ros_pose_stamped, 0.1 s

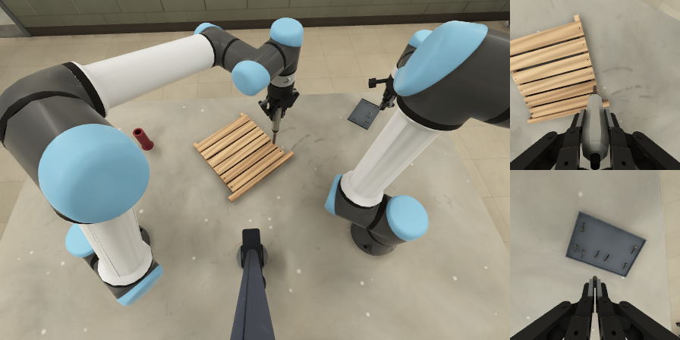R 543 -556 98, 2 -5 -100, 95 -31 3, 2. L 427 -106 214, 0 0 -100, 38 -93 0, 27. Camera -97 -3 844, 45 -2 -89, -5 -100 0
right_pose: {position: {x: 0.5435, y: -0.5563, z: 0.0979}, orientation: {x: 0.809, y: 0.587, z: -0.007, w: 0.025}}
right_gripper: {position: 0.0020}
left_pose: {position: {x: 0.4267, y: -0.1057, z: 0.2138}, orientation: {x: 0.981, y: 0.191, z: 0.001, w: 0.002}}
left_gripper: {position: 0.0266}

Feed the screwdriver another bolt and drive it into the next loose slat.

right_pose: {position: {x: 0.5214, y: -0.5417, z: 0.1045}, orientation: {x: 0.723, y: 0.690, z: -0.018, w: 0.042}}
right_gripper: {position: 0.0003}
left_pose: {position: {x: 0.4268, y: -0.1047, z: 0.2129}, orientation: {x: 0.981, y: 0.191, z: 0.001, w: 0.002}}
left_gripper: {position: 0.0168}
